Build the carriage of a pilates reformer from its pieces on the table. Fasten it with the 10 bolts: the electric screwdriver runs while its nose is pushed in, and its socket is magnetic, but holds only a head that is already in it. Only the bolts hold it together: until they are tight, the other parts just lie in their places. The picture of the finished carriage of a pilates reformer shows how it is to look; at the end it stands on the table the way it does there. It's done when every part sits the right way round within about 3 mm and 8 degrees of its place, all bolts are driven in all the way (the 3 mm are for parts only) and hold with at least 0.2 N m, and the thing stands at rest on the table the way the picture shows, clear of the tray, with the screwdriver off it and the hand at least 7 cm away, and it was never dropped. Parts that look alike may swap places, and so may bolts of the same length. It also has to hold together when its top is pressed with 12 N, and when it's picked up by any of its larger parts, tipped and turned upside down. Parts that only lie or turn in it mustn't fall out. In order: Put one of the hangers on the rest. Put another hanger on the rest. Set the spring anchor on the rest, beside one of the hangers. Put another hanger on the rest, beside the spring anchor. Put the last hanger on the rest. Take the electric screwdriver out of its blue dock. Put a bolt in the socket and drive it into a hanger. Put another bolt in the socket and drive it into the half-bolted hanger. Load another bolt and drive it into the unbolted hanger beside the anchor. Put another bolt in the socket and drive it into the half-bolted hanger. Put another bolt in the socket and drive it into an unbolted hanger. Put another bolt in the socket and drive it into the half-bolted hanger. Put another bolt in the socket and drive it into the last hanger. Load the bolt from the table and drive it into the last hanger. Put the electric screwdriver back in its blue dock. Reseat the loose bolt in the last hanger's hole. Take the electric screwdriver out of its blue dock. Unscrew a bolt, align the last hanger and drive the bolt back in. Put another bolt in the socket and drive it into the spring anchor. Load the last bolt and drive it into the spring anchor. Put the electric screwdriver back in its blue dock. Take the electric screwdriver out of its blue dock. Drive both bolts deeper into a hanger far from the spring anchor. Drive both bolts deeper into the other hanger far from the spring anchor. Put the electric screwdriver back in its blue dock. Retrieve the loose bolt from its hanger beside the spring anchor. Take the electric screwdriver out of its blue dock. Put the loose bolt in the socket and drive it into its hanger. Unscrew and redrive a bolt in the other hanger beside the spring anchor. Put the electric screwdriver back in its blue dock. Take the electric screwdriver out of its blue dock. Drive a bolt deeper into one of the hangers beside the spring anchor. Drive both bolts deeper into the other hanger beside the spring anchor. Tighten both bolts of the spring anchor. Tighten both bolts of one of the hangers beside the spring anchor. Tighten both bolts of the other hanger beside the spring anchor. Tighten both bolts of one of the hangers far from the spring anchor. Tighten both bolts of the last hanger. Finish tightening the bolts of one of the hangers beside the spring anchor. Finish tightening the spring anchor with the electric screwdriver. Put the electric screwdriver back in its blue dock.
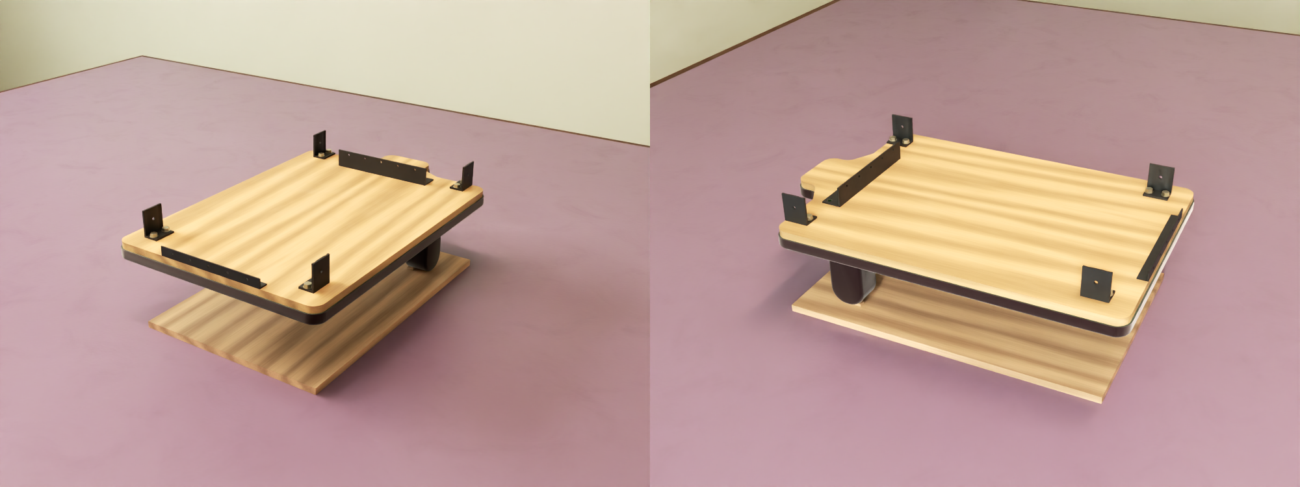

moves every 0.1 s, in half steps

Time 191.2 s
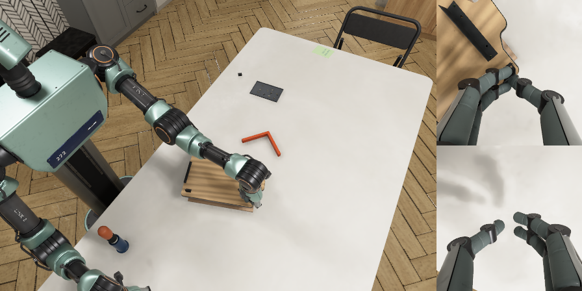C556 R427759274516599500583487554012t500485646i512514646m488514647e354731312 L517741355501599512559509420000t500507645i512496647m488496646e453687397

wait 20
L498500504
L496506505
L495512504
L495518504498500501500
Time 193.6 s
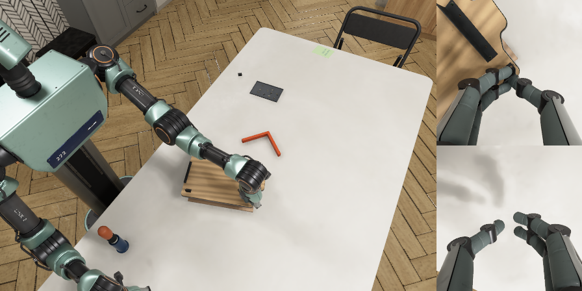C556 R427759274516599500583487554012t500485646i512514646m488514647e354731312 L517743355501599512559509420000t500507645i512496647m488496646e453688397

L497518502
L497518502
L497510502
L495506504
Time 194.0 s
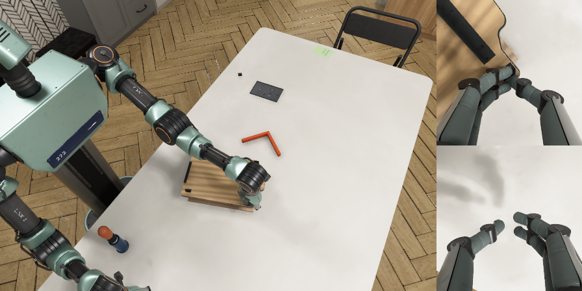C556 R427760274516599500583487554012t500485646i512514646m488514647e354731312 L517747355500599511559509420000t500506645i512496646m488496646e453688397

L495504504
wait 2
Lt500499500i500499500m500501500
Lt500502500i500498500m500498500
Lt500503500i500497500m500497500
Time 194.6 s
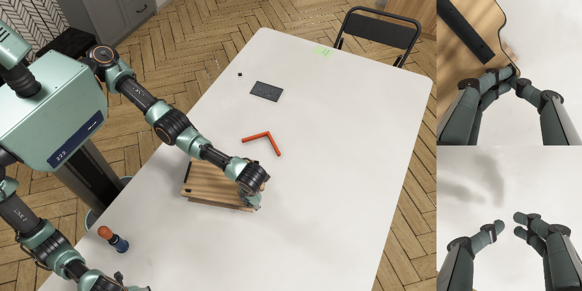C556 R427760274516599500583487554012t500485646i512514646m488514647e354731312 L517747355500599511559509420000t500507645i512495646m488496646e453689397

Lt500505500i500496500m500495500
Lt500507500i500491500m500492500
hold
Lm500494501
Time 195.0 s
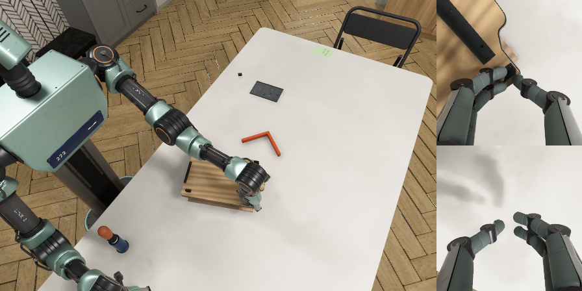C556 R427759274516599500583487554012t500485646i512514646m488514647e354731312 L517747355500599511559509420008t500513645i512488646m488489646e453689397

Lt500502501
hold
L498494504
L498490504
L498482504
